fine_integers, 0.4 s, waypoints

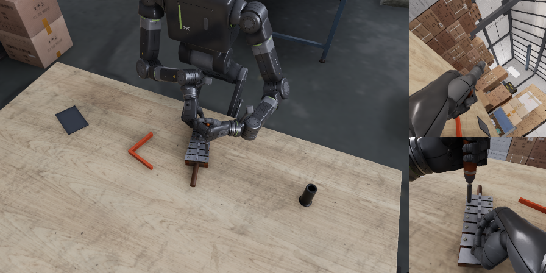R 345 155 48, -1 50 -86, 100 3 0, 0, tips 18 40 106, 20 50 107, 7 44 64, -10 42 57, -22 41 52. L 444 160 212, -8 -99 14, -99 6 -13, 0, tips 68 -94 79, 22 -33 69, 5 -29 60, -12 -27 58, -29 -50 72. Base. Camera 1167 517 1083, -58 -25 -77, -40 91 1
34504,15501,4778,-18913,-19519,-5155,0,1818,4003,10579,2042,4951,10683,678,4450,6435,-1019,4207,5731,-2153,4108,5245,44439,16028,21184,9880,-12165,13111,0,6814,-9388,7927,2163,-3292,6866,492,-2912,6031,-1154,-2749,5798,-2940,-4979,7245,0,0,0

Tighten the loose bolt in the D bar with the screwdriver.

34474,15428,4433,-18939,-19526,-5097,0,1805,4376,10405,1964,4784,10500,676,4350,6569,-1023,4217,5705,-2108,4084,5267,44448,16164,20670,9846,-12010,13078,0,6435,-9589,7962,2217,-3504,6400,515,-3349,5916,-1173,-3046,5449,-2941,-4978,7171,-11,17,2
